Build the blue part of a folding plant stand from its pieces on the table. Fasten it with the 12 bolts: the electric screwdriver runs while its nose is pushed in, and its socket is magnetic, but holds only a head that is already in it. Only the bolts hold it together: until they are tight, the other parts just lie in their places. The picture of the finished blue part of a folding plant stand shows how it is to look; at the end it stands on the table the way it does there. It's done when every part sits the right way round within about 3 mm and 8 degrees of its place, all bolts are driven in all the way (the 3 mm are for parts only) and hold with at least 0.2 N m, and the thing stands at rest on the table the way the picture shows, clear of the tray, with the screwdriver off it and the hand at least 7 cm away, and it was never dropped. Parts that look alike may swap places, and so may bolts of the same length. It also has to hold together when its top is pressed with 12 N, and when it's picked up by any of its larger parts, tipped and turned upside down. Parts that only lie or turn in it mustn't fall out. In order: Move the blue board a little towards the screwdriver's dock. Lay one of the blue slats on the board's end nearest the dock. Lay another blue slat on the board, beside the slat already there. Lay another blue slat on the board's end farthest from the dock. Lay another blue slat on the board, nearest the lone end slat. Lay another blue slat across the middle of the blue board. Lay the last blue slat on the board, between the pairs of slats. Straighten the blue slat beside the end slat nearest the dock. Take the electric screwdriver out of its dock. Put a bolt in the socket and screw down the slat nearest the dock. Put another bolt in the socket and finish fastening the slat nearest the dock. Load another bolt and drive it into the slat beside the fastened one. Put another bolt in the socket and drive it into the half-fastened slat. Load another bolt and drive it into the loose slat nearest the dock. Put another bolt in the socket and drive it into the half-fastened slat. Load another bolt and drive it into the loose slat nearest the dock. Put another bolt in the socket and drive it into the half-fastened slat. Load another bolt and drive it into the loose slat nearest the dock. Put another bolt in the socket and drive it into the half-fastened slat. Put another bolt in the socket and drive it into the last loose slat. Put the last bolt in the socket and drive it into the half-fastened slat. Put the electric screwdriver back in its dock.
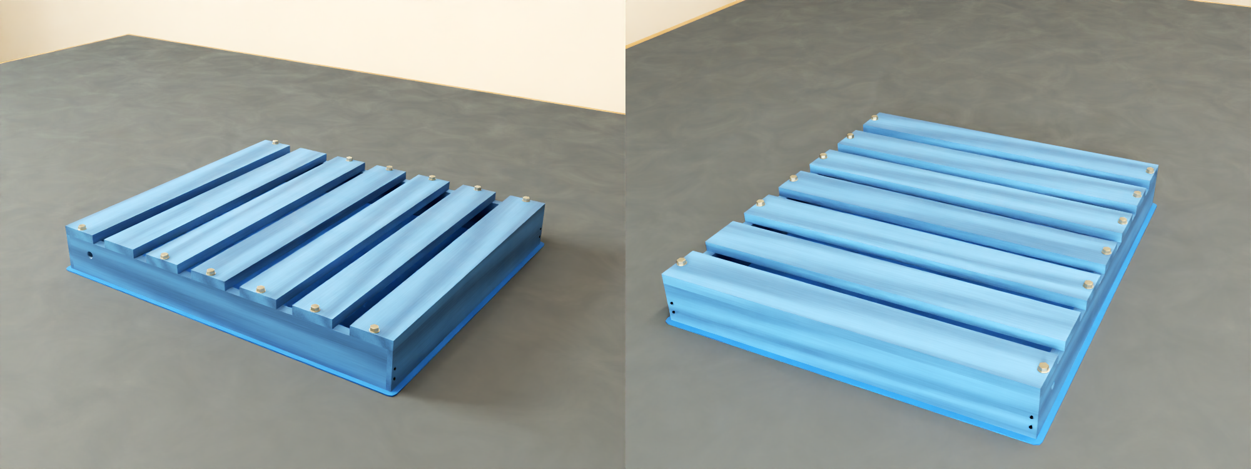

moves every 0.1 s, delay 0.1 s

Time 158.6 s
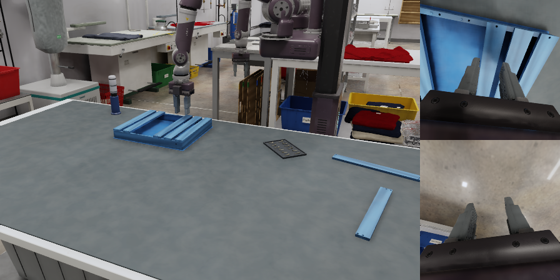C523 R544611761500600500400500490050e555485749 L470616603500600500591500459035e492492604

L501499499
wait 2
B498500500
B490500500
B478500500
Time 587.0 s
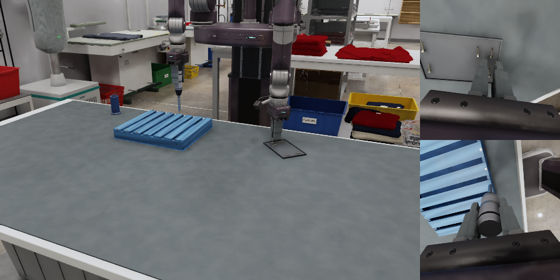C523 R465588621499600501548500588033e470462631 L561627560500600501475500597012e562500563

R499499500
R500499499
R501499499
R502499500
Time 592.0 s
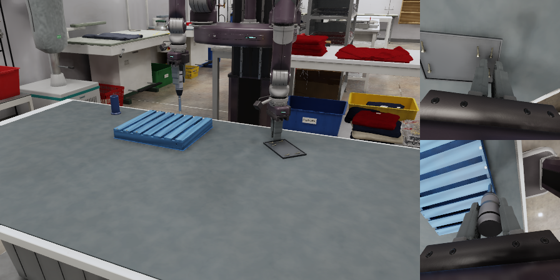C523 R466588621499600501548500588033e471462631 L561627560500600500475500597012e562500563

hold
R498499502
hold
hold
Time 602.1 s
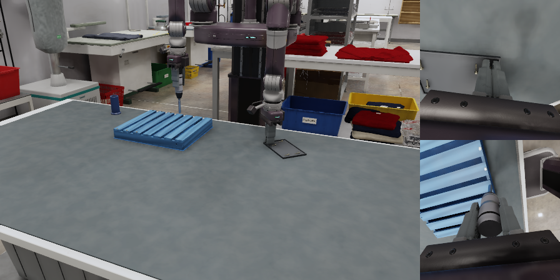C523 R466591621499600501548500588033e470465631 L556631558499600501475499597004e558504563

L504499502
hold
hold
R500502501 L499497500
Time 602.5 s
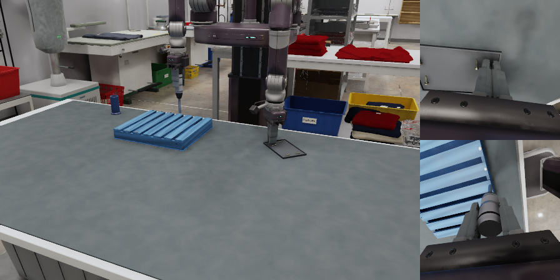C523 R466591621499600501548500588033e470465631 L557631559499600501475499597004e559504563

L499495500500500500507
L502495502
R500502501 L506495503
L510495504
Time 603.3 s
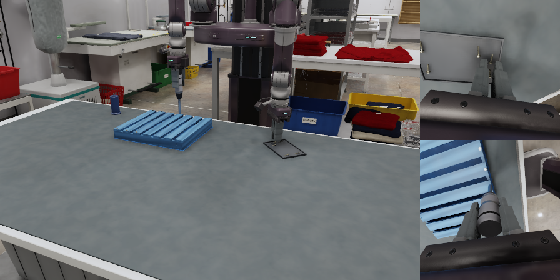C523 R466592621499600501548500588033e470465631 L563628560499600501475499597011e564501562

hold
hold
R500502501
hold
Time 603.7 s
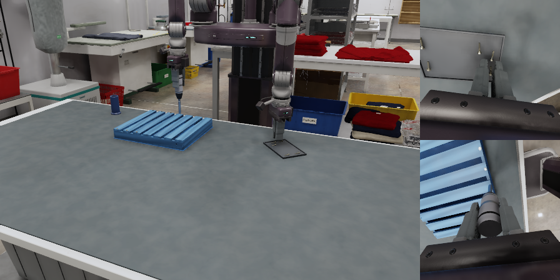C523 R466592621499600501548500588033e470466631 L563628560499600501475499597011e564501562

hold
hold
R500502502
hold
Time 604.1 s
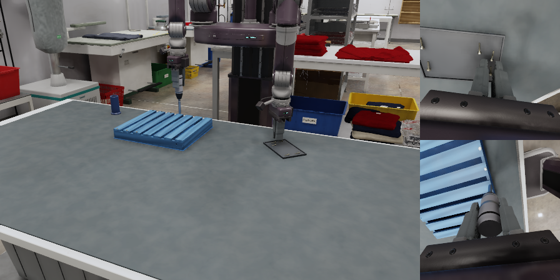C523 R466592621499600501548500588033e470466631 L563628560499600501475499597011e564501562

R500502501
hold
hold
hold
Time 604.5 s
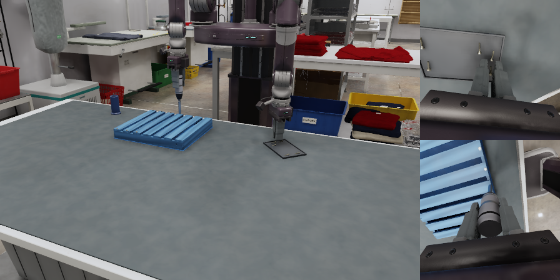C523 R466592621499600501548500588033e470466631 L563628560499600501475499597011e564501562

R500502501
hold
hold
hold
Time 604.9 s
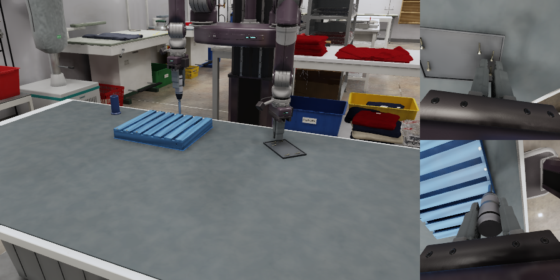C523 R466592621499600501548500588033e470466631 L563628560499600501475499597011e564501562

hold
hold
hold
hold
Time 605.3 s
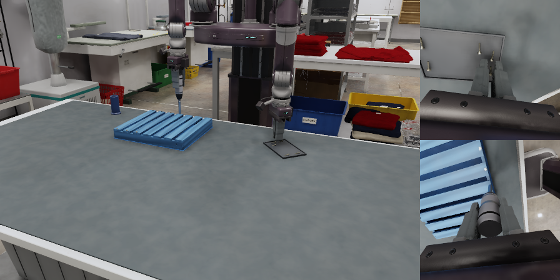C523 R466592621499600501548500588033e471466631 L563628560499600501475499597011e564501562

hold
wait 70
L500499501500500500495
R500501501 L499499500
R500500501 L497500498499498500500
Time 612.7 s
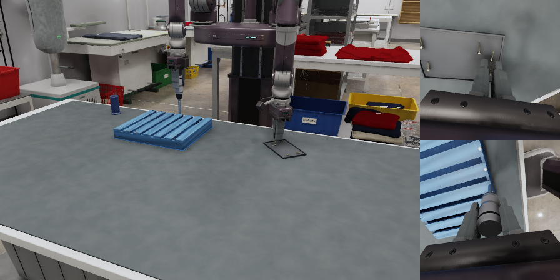C523 R466592621499600501548500588033e470466631 L563628560499600501475499597003e564501562

R500497501 L494500495499496500500
R500494501 L492500492500495500500
R501490500 L491500489500494499500
R502484497 L491500489500493500500
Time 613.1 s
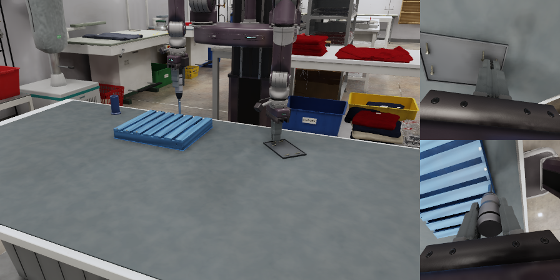C523 R466590621499600501548500588033e471463631 L560628556500600501468499595003e561501562

R506482491 L491501491500494500500
R510481484 L493502493500496500500
R514482476e511485482 L496504495499497500500
R517484469 L498504498
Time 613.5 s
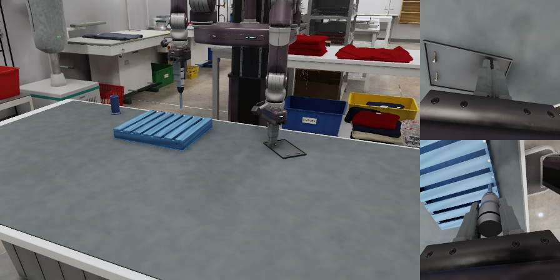C523 R470581614499600501548500588033e475456627 L556629552500600500461500592003e559503563

R520485463 L500504500
R522486461
R522486459 L503500502
R522487459 L504499503
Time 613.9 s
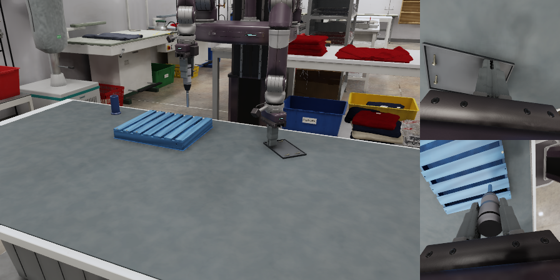C523 R478576596499600501548499588033e483454622 L557631552500600500461500592003e559504563

R522486458 L505499504
R521485457 L505499504
R521485459 L504499503
R520485461 L503499502500500500500
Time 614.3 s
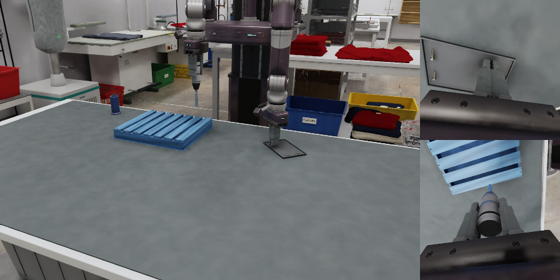C523 R488570577499600501548499588033e490456617 L559631553500600500461500592003e561504562

R517486466 L502499502
R514488473
R510492481 L500497501
R506494488 L499495501500500500509
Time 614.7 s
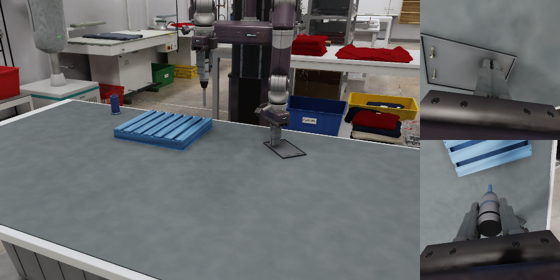C523 R495565564499600501548500588033e493459614 L559630554500600500461500592003e561504562

R502496495 L501495502
L505495504
L509495505e509497504
L511496506e511498506
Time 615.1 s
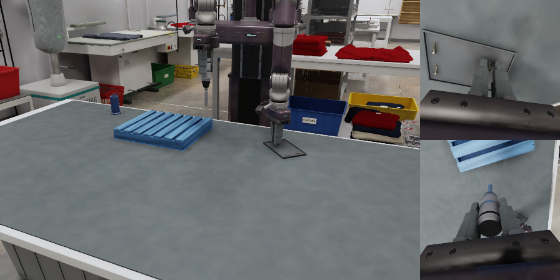C523 R495565563499600501548500588033e494459613 L562629554500600500461500592012e563502563

R500498501 L510496506
R500498501 L507497504
L504499503e504501504
L501499501
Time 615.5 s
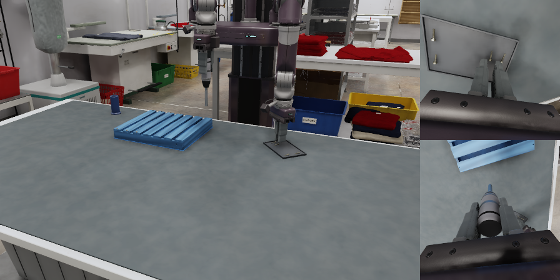C523 R495565563499600501548500588033e494460614 L565628556500600500461500592012e566501564

hold
hold
hold
hold
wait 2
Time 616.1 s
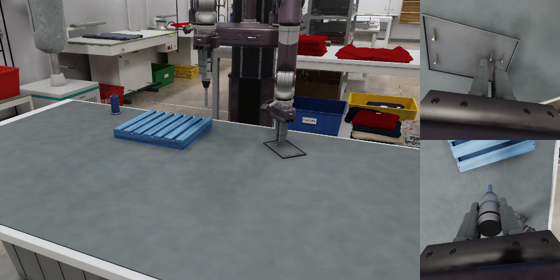C523 R495565563499600501548500588033e494460614 L565628556500600500461500592012e566501564

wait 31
L498499501
L496500500
L493501498500499500500
L490502496
L489503497500499500500
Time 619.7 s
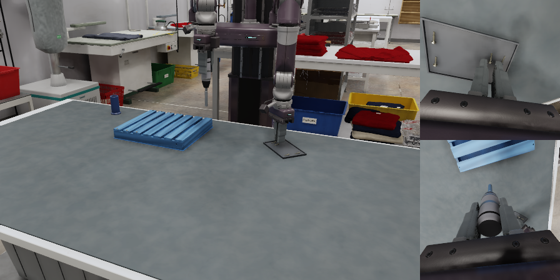C523 R495565563499600501548500588033e494460614 L563629555500600501460500592012e564502564

L490503497500499500500
L493503498
L496504499499499501500
L498503500
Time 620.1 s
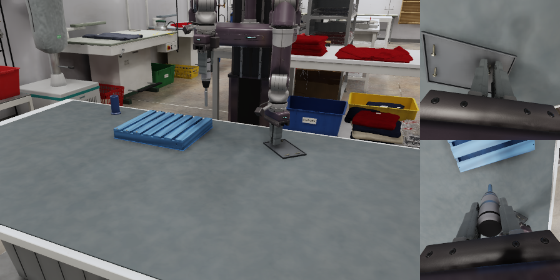C523 R495565563499600501548500588033e494460614 L559630553500600501459499591012e561504564

L499502501500500500500
L500501501
L500500501
hold
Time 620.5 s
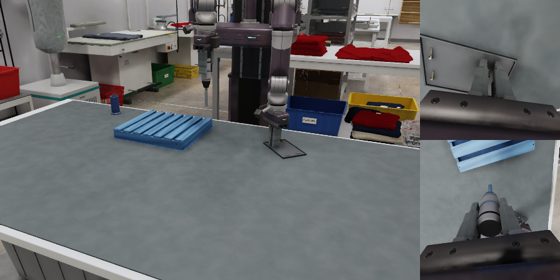C523 R495565563499600501548500588033e494460614 L559632553500600501459499591012e561505564

hold
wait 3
L500499501500500500488
hold
hold
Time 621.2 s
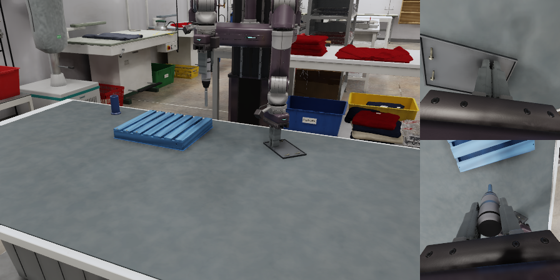C523 R495565563499600501548500588033e494460614 L559632553500600501459499591002e561506564

hold
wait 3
L500497501
L500494501
L499489502
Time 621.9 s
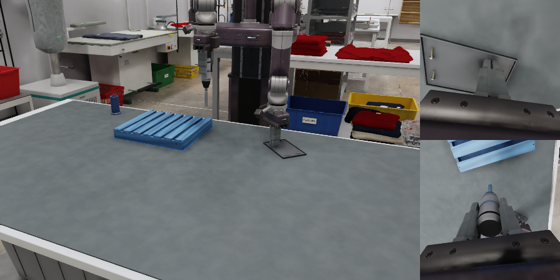C523 R495565563499600501548500588033e494460614 L559631553500600501459499591002e562504564

L499486502
L500488501
L500491501
hold
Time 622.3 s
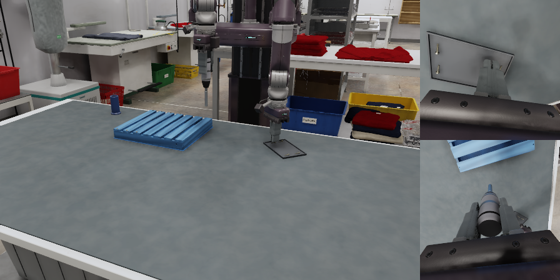C523 R495565563499600501548500588033e494460614 L559626553500600500459500591002e561500565

hold
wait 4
L500498501
L499498501499501500500
L498498501498503500500
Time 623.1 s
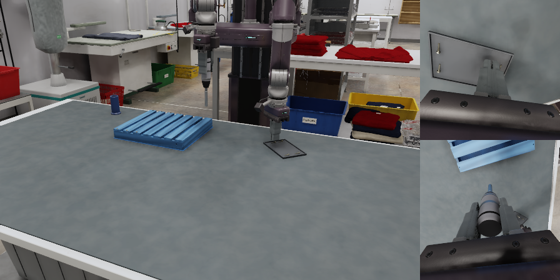C523 R495565563499600501548500588033e494460614 L559626553500600500459500591002e561499565

L496498501496507501500
L494497501494511501500e497499511
Re500501499 L492496500492516501500e497499517
L490495501490519501500
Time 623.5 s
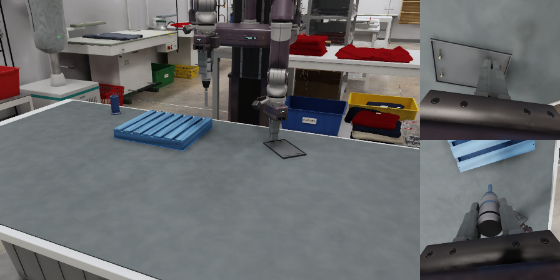C523 R495565563499600501548500588033e494461615 L557625553498600493472506596002e560499569

L488494501488521500500
L488496502487522500500
L487495500487523500500
L487494501487523499500
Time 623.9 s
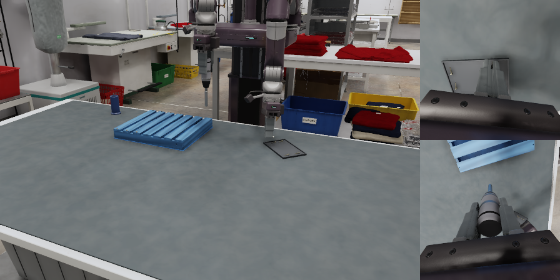C523 R495565563499600501548500588033e494460614 L552623553493597477504524597002e557498572

L487494502486522498500
L487494501486521498500
L487494501486521497500
L488494501485521497500
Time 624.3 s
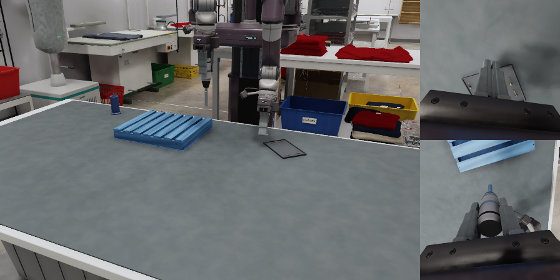C523 R495565563499600501548500588033e494460614 L546621553485591461537542583002e553499576

L487493502485521497500
L487493502485520496500
L487493501484519495500
L487494502484519495500
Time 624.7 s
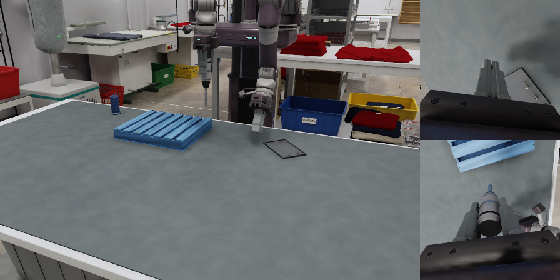C523 R495565563499600501548500588033e494460614 L540618553476581447562555555002e551503578

L487494503484518495500
L487493502483517495500
L488492502483517494500
L487492502482517493500
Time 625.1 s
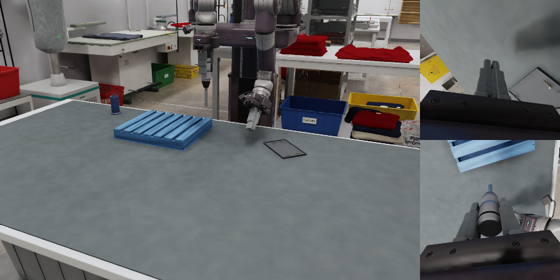C523 R495565563499600501548500588033e494460614 L534615554466568436578559521002e549508581

R500498501500498500500 L486493503481516493500
R500497501500496500500 L486493503480516493500
R502496501499492500500 L486492503479515493500
R504495501499488500500 L486491503479514493500
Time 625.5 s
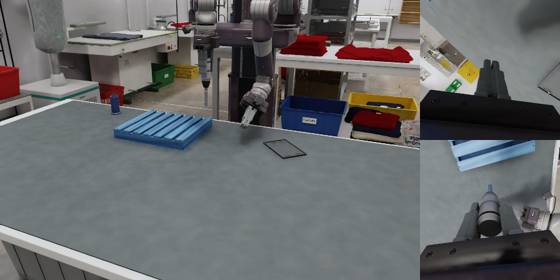C523 R495564563499600501544500590033e494460614 L528612555455552428585550484002e546516585

R509495500500485500500 L486491503478513492500
R517495498500482500500 L486491503478512492500
R526497495500481500500 L487492504478511492500
R533499492499482500500 L487492504478510492500
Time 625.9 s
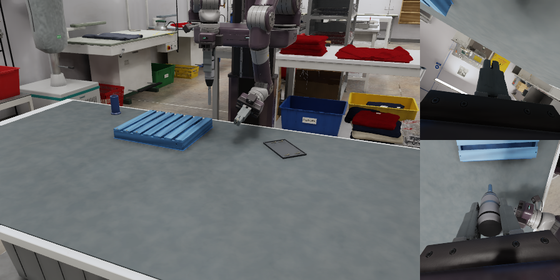C523 R501563562499600500520500598033e498460614 L521608555446533423584528453002e545524589

R535501492499485500500 L489492504481508493500
R532504494500488500500 L491493504484507495500
R525505496500491500500 L493495503488505497500
R517505497499494499500 L495497502492503498500
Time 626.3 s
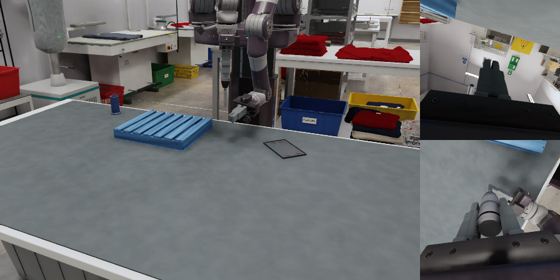C523 R515565558498600500498500600033e506465612 L517606557439517422579505439002e545529591

R509503499 L497498501
R502502501 L499498501499500499500
R500501501500500500500
hold
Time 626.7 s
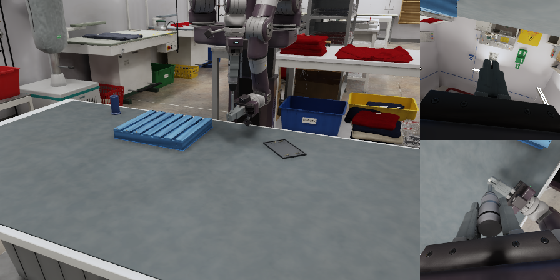C523 R519567557499600499494501600033e507467611 L516605557438514423578500438002e544530591

hold
hold
R499498502
hold
hold
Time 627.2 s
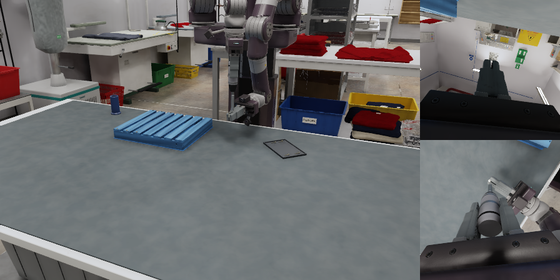C523 R519567557499600499494501600033e507467611 L516605557438514423578501438002e544530591

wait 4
R499498501
R497499501
R495500501
R493501502
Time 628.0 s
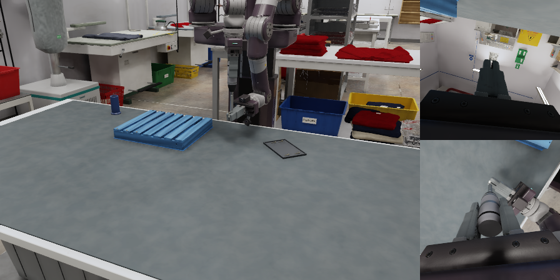C523 R518567557499600499494501600033e506467611 L516605557438514423578501438002e544530591

R493501502
R496501501
R499501501
R500500501
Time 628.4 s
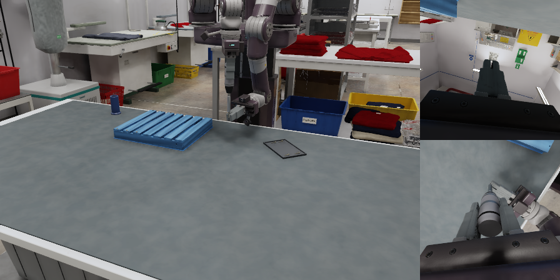C523 R516569557499600500494500600033e505467611 L516605557438514423578501438002e544530591

R500500501
hold
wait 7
R500499502
R500500502
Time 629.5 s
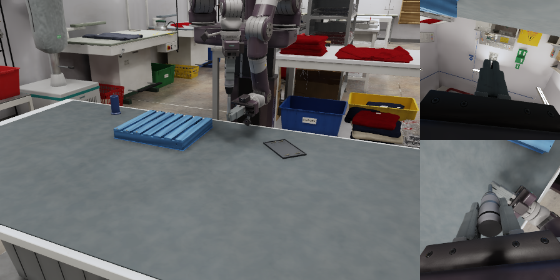C523 R516569557499600499494501600033e505468610 L516605557438514423578501438002e544530591

hold
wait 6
L500498501499500501500
R500499501
R501499501
